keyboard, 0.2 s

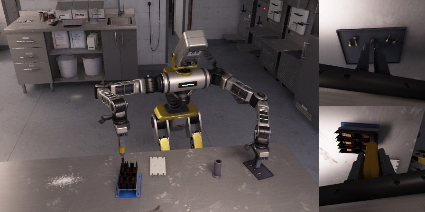R -187 874 1188, -1 100 -1, -30 1 95, 29. L 525 1064 1252, 0 100 0, -9 0 100, 11. Base. Camera 1864, 0 49 87, 100 0 0

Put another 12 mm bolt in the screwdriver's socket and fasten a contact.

R> f1 x29
